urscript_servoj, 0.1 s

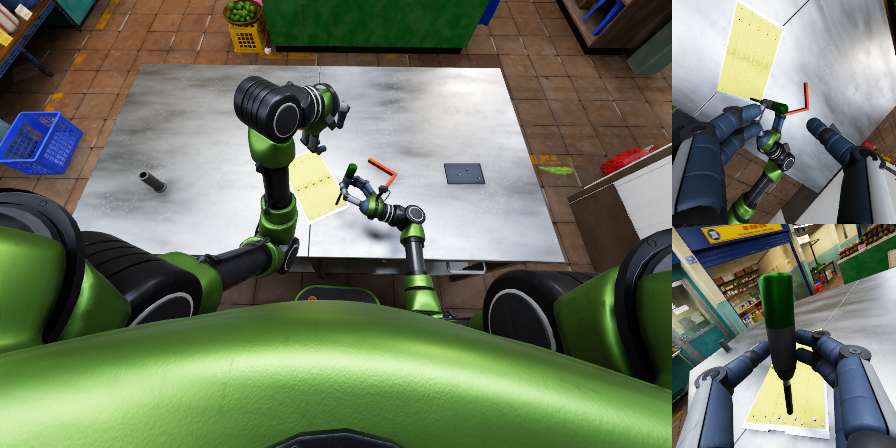R joints 0 -9 91 105 -86 8, 497 -12 899, 69 72 -1, 66 -64 -39, 23, tips 0 -22 145, 12 19 146, -12 19 146. L joints -20 19 143 16 -102 164, 491 43 1129, 35 -13 -93, 65 -68 34, 50, tips 0 34 145, 12 -33 146, -12 -33 146. Torso joints 597. Base. Camera 89 3 1577, 36 2 -93, 6 -100 0
servoj([-0.0080, -0.1644, 1.5838, 1.8333, -1.5023, 0.1416]) # right
rq_move(208) # right
set_thumb([0.000, -0.022, 0.145]) # right
set_index([0.012, 0.019, 0.146]) # right
set_middle([-0.012, 0.019, 0.146]) # right
servoj([-0.3437, 0.3387, 2.4916, 0.2798, -1.7842, 2.8637]) # left
rq_move(154) # left
set_thumb([0.000, 0.034, 0.145]) # left
set_index([0.012, -0.033, 0.146]) # left
set_middle([-0.012, -0.033, 0.146]) # left
set_torso([0.597])
set_base([0.000, 0.000, 0.0000])

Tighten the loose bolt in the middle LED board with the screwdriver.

servoj([0.1251, -0.2037, 1.6788, 1.7896, -1.4707, 0.1788]) # right
rq_move(239) # right
set_thumb([0.000, -0.001, 0.138]) # right
set_index([0.012, 0.003, 0.140]) # right
set_middle([-0.012, 0.003, 0.140]) # right
set_middle([-0.012, -0.032, 0.147]) # left
set_base([0.000, 0.000, -0.0001])
